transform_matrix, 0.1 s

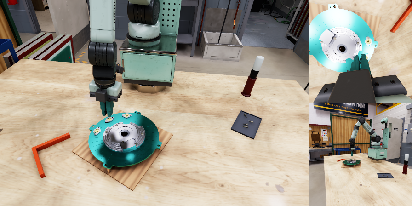R 404 -103 130, 2 -6 -100, -10 -99 5, 8. Camera 916 107 600, -78 -6 -62, -11 99 3
matrix: 0.995 -0.100 0.023 0.404 -0.098 -0.994 -0.057 -0.103 0.029 0.055 -0.998 0.130; gripper: 0.008

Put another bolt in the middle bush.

matrix: 0.970 -0.178 -0.165 0.394 -0.181 -0.983 -0.007 -0.117 -0.161 0.037 -0.986 0.121; gripper: 0.000
